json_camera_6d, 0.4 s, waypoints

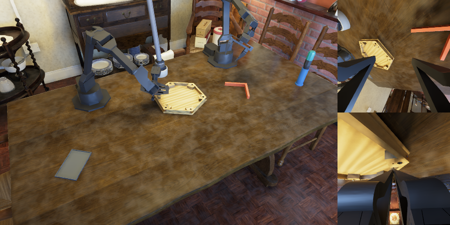R -59 -120 1359, 16 3 99, -98 -14 16, 2. L 354 -318 1373, -47 79 39, 86 52 0, 66. Camera 1619, 0 -75 -66
{"right": {"position": [-0.059, -0.120, 1.359], "rotation": [-0.139, 0.990, -0.010, -0.978, -0.136, 0.161], "gripper": 0.002}, "left": {"position": [0.354, -0.318, 1.373], "rotation": [0.201, -0.329, 0.923, 0.857, 0.516, -0.003], "gripper": 0.066}}

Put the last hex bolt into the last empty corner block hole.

{"right": {"position": [-0.059, -0.115, 1.364], "rotation": [-0.140, 0.990, -0.012, -0.977, -0.136, 0.162], "gripper": 0.000}, "left": {"position": [0.354, -0.317, 1.373], "rotation": [0.201, -0.331, 0.922, 0.856, 0.516, -0.001], "gripper": 0.066}}
